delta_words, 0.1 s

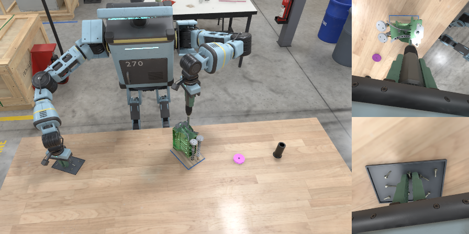R -594 1176 782, 0 100 0, -99 0 17, 10. L 59 836 904, 0 100 0, -42 0 91, 31. Base. Camera 1191, 0 72 69, 100 0 0

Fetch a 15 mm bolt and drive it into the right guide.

R right 0 open 1 L down 6 tipaway 0 close 31
